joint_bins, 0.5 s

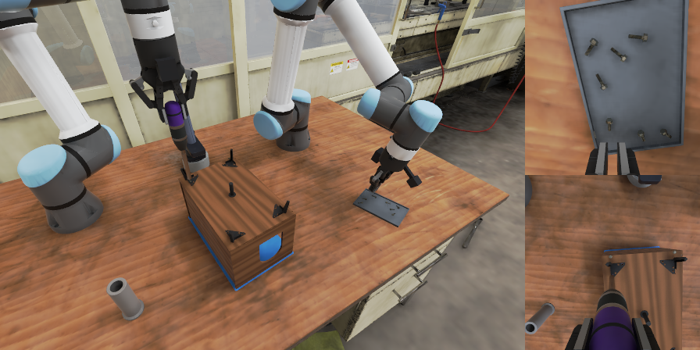R joints 35 -15 98 84 90 34, 295 -89 1137, 0 1 -100, -2 100 1, 34. L joints -22 10 125 123 92 168, 480 451 814, -20 -5 -98, 17 -99 2, 8. Camera 861 -183 1394, -67 38 -64, 50 87 -2

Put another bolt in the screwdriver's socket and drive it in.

128 128 128 128 128 128 71 128 134 129 134 130 130 27
